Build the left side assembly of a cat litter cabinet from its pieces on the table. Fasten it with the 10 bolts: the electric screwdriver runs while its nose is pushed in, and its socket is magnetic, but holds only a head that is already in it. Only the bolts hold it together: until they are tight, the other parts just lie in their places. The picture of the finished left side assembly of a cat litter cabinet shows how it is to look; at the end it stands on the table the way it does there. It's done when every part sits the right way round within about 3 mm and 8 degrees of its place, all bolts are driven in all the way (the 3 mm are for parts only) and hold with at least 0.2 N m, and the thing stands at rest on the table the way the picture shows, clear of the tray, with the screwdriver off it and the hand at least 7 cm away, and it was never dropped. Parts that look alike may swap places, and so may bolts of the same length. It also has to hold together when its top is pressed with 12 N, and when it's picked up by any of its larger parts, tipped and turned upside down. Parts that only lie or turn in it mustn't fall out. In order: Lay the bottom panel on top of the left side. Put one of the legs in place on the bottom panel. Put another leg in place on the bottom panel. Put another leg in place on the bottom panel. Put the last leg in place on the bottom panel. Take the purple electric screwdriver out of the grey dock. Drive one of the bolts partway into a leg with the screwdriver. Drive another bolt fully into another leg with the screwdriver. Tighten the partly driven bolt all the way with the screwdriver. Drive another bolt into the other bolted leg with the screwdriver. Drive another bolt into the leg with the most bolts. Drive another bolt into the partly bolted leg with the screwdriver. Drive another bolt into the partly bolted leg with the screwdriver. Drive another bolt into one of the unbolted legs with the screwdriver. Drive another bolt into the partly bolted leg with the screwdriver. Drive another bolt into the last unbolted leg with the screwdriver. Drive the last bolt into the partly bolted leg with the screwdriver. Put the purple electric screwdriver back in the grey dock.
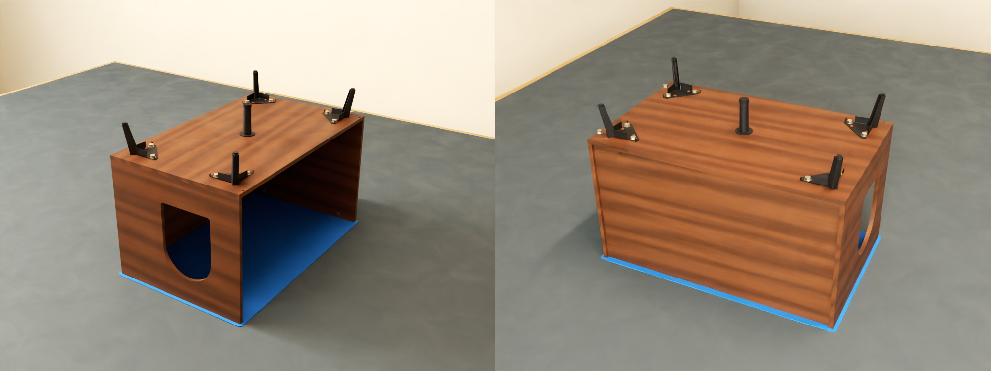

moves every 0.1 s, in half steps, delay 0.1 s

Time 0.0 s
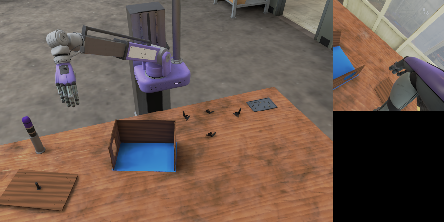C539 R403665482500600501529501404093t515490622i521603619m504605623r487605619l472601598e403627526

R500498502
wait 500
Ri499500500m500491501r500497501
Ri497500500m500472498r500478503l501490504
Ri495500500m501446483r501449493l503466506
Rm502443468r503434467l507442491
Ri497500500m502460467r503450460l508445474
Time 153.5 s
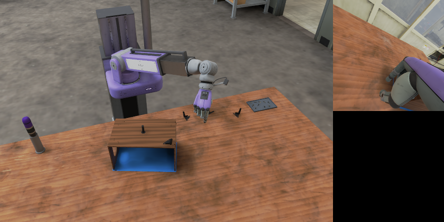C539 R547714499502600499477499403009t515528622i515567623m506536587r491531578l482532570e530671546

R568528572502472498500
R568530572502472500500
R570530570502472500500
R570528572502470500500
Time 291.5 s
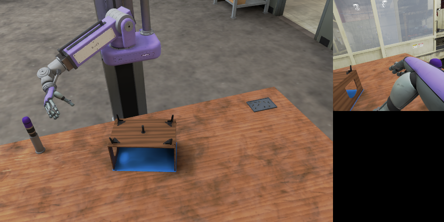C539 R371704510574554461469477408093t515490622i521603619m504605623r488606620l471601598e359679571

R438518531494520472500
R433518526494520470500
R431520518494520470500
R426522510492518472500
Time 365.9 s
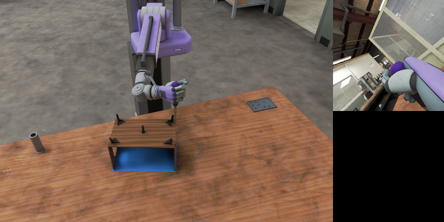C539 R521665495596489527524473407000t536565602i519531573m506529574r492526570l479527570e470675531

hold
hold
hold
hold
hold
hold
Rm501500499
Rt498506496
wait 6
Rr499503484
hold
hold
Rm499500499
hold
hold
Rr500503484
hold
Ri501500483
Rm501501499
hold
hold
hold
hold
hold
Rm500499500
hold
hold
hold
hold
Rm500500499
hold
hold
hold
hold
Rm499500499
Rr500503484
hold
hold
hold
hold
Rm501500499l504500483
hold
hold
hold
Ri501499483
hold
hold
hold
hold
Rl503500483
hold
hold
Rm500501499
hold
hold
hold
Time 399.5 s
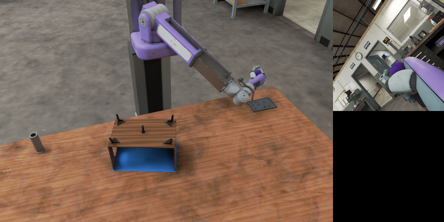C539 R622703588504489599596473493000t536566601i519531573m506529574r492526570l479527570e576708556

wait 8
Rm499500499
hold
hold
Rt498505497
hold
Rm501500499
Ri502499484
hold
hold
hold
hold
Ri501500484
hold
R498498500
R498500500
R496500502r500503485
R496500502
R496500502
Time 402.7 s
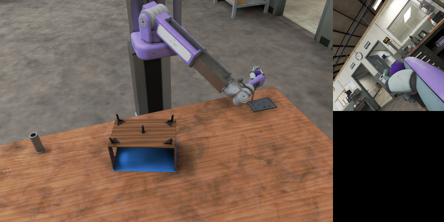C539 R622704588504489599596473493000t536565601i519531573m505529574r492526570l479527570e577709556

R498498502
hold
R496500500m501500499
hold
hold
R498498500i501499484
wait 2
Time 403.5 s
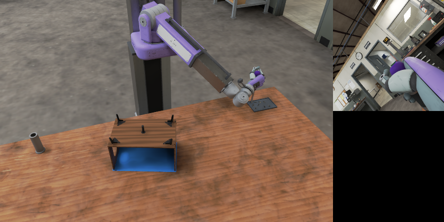C539 R622705588504489599596473493000t536565601i519531573m506529574r492526570l480527570e576710556

hold
R498500500
R498496500
hold
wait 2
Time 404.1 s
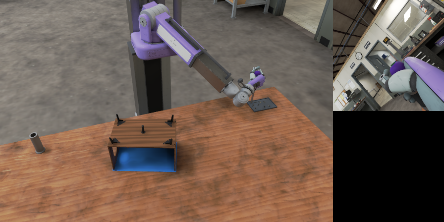C539 R622705588504489599596473493000t536565601i519531573m506529574r492526570l480527570e576710556

Rr499503485
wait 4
R498498500i501500485
R496498500
R496500500498502500500m499500499
R500500498498508500500
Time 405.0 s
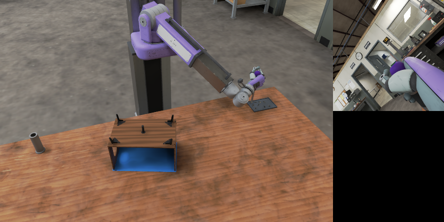C539 R622705588504489599596473493000t536565601i519531573m506529574r491526570l480527570e576710556

R506500496498516500500
R508498496500524500500r500503484
R510498493500530500500
R510498493500532500500
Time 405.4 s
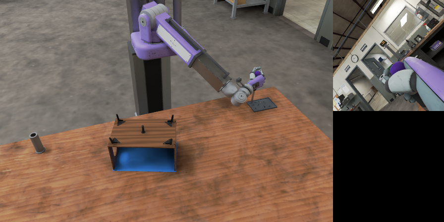C539 R624705587517490598594473481000t536565601i519531573m505529574r492526570l480527570e572709559

R508500496500530500500m501500499
R506498496500530500500
R506498494500532500500
R506498494500534500500
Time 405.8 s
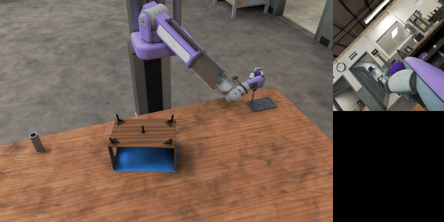C539 R626705586537490592588473461000t536565601i519531573m506529574r492526570l480527570e566709566

R504498496500532500500
R502498496500532500500
R500498496500530500500
R498498498500526500500
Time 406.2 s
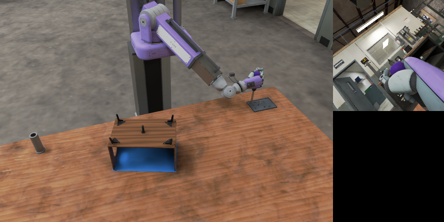C539 R628705584557490581577472443000t536565601i519531573m506529574r492526570l480527570e562708574

R498498498502520500500i501499485
R498498500502512500500
hold
hold
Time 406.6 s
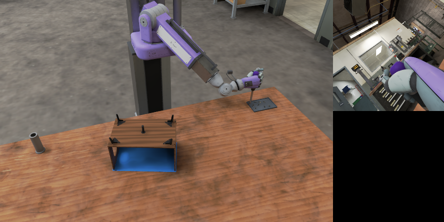C539 R629705583566490574570473434000t536565601i519531573m506529574r492526570l480527570e560708578

hold
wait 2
Rl504500483
hold
hold
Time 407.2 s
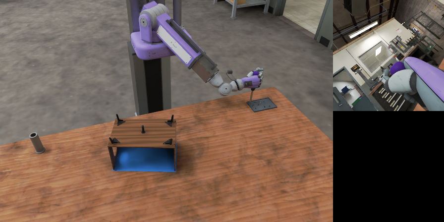C539 R629705583566490574570473434000t536565601i519531573m506529574r492526570l480527570e560708578

hold
Rm499500499
hold
hold
Rl503500483
hold
Rm501500499
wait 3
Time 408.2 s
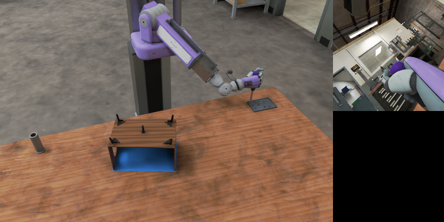C539 R629705583566490574570473434000t536565601i519531573m506529574r492526570l480527570e560708578

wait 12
Rm499500499
Rl503500483
hold
R498496500500500500500
R500484498500500502500
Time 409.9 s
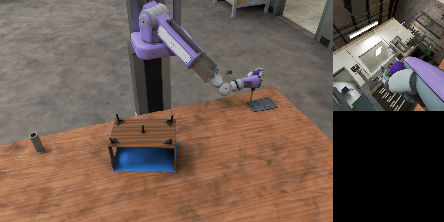C539 R629705583566490574570473434000t536565601i519531573m505529574r492526570l480527570e560708578

R502476496500500504500
R506478492504500508500m501500499
R513490487509500514500
R523502479515500519500r500503484
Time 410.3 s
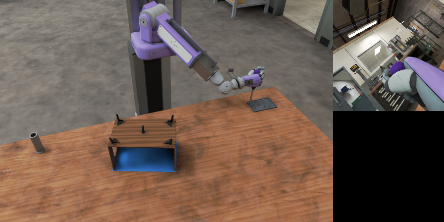C539 R630702582566490574571477433000t536565601i519531573m505529574r492526570l479527570e561704577

R528510472519502525500
R530518466520502527500
R532518464522502529500t499506497
R534520460522502529500
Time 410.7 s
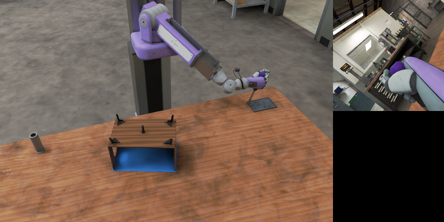C539 R637705576568492573573499432000t536565601i519531573m506529574r492526570l479527570e565701572

R536520458522502531500
R536522458520502531500
R538522460520504531500m500499499
R540524460522506529500
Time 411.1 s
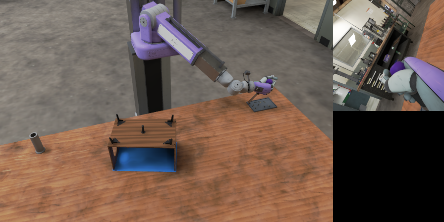C539 R645710567570494571570525433000t537565602i519531573m506529574r492526570l480527570e572699565

R542524460522506529500t498506496
R540526460522506529500
R536524462522506529500m500500499
R536524466524508527500
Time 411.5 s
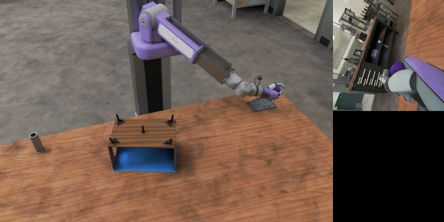C539 R653716559573497568560549437000t537565602i519531573m506528574r492526570l480527570e581698558

R536526470522508527500
R529526474519506523500t497506497i500500485
R519528481515504519500
R507530490509504512500
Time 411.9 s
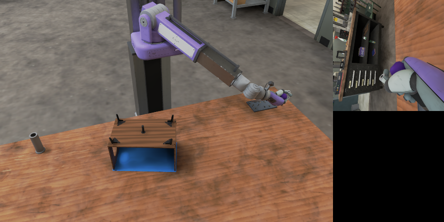C539 R661723552577499564548567444000t536565602i519531573m506528574r492526570l480527570e589698552

R500528498502502506500m500501499
R494522502
R494516504
R494508504498500504500
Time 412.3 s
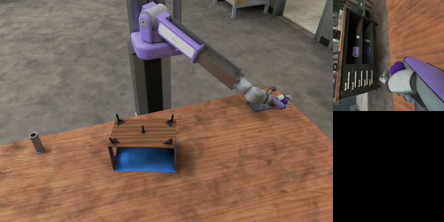C539 R661729552577500563545570445000t536565602i519532573m506529574r492526570l480527570e589703552

Ri501499485
hold
hold
hold
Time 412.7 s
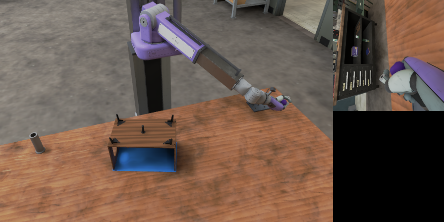C539 R661730552577501563545570445000t536565602i519531573m505528574r492526570l480527570e589702553

hold
hold
Rm499500499
hold
hold
Rm500499499
hold
hold
Rm501500499
hold
hold
hold
Ri502499485
Rt498505496
hold
hold
Rt498505497
hold
Ri501499486
hold
hold
hold
Rt498505498m499501500
Ri500499486
hold
Rm500500499
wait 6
Rm501499499
R498496500500502502500
R494500492500508502500
R489502489500514500500l504500483
R488502493r499503484
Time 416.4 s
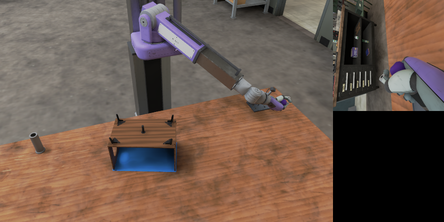C539 R660730551579501561543571443000t536565602i519531573m506528574r492526570l480527570e588703554

R490500501500504502500m500500499
R492498504
R494498506i501499486
R497498510
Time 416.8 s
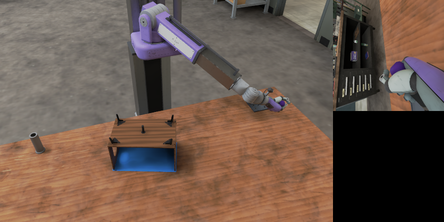C539 R659731551581501558541571442000t536565602i519531573m506529574r491526570l480527570e586703555

R497498512500496500500t498506496r500503484l503500483
R495498512
R494498508
R494496506498498500500
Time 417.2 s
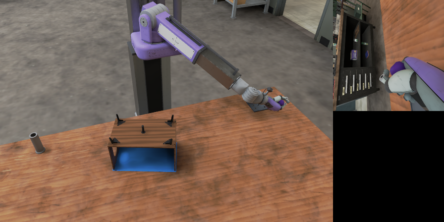C539 R658731553581500559542571443000t536565602i519531573m506529574r492526570l480527570e586703556

hold
Rm499501499
hold
hold
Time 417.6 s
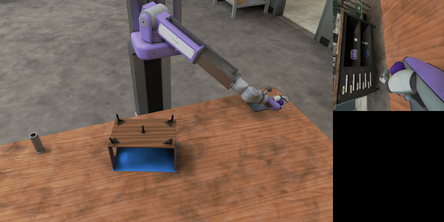C539 R658731553580501560542571443000t536565602i519531573m505529574r492526570l480527570e586703556

Rt498505497
hold
hold
hold
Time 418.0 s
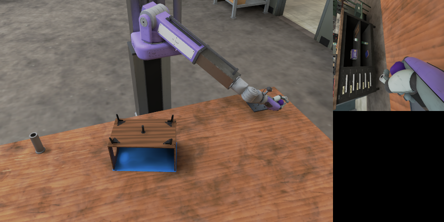C539 R658731553580501560542571443000t536565602i519531573m505529574r492526570l480527570e586703556

Rm501500499
hold
Rm501499499
hold
hold
hold
hold
hold
hold
Rm499500499
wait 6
Rm501500499
hold
hold
hold
hold
hold
R498496502
R498494502498500500500m500501499
hold
R496496502
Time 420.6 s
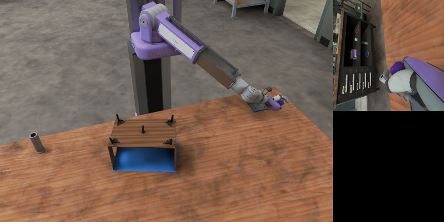C539 R658730553580501560542570443000t536565602i519531573m506529574r492526570l480527570e586703556

R496498502
hold
R498502500504500502500
R500506498506500504500m499500499
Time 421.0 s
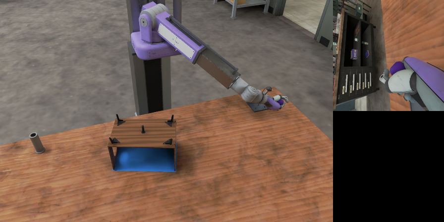C539 R658731553580501560542571443000t536565602i519531573m506529574r492526570l480527570e586703556

R500510496506500506500
R500508498504500506500
Rm500499499
R498498502500500502500t497505497
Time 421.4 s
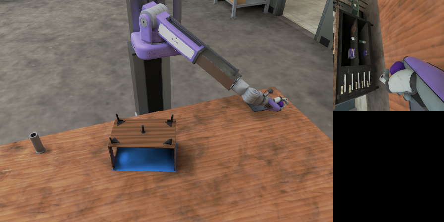C539 R659733553580501560540574446000t536565602i519531573m505529574r492526570l480527570e587704554

hold
Rr500503484
hold
hold
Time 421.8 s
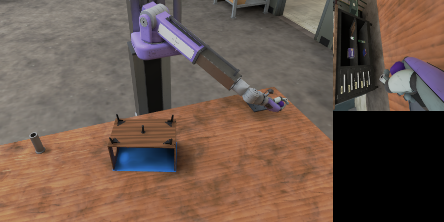C539 R659733553580501560540574446000t536566601i519531573m505529574r492526570l480527570e587704554

hold
Rm501500499
hold
hold
Rt498505497
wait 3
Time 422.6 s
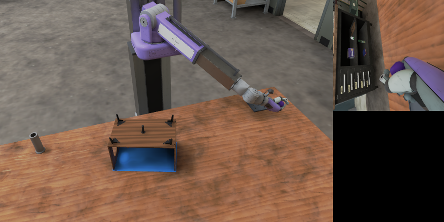C539 R659733553580501560540574446000t536566601i519531573m506529574r492526570l480527570e587704555

hold
hold
Rm499500499
hold
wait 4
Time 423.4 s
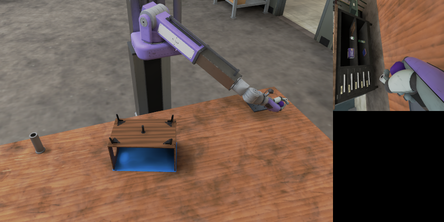C539 R659733553580501560540575446000t536566601i519531573m505529574r492526570l480527570e587704555

hold
Rl502500483
Rm501501499
hold
Rt499505497l503500483
hold
Rm500500499
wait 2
Rl503500483
hold
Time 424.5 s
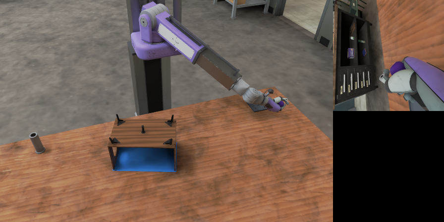C539 R659733553580501560540575446000t537566601i519531573m506529574r492526570l480527570e587704555

Rm500499499
hold
Rr499503484
R494486502494502496500
R492474504489500491500m499500499
R492476504491500490500t498505497
